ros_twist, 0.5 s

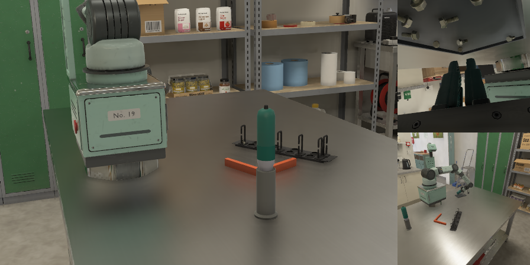R 46 375 38, -52 -64 -56, 78 -63 0, 10. Camera -203 -1332 449, 29 92 -26, 95 -31 -3

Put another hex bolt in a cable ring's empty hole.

twist: {linear: {x: -0.002, y: -0.004, z: -0.020}, angular: {x: 0.00, y: 0.00, z: -0.02}}
gripper: {position: 0.010}
